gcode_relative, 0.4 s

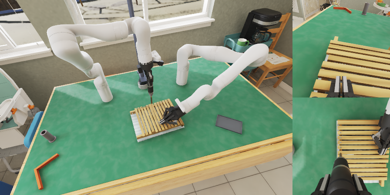R 280 8 276, 1 6 -100, 100 7 1, 36. L 452 43 69, 7 -86 -50, -98 -17 15, 3. Camera 908 -95 795, -69 8 -72, 21 97 -10

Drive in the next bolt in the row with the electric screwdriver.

T1 G91 G1 X0.0 Y0.0 Z0.0 A0.0 B0.0 C0.0 S26.7
T2 G91 G1 X0.0 Y0.0 Z0.0 A0.0 B0.0 C0.0 S7.0
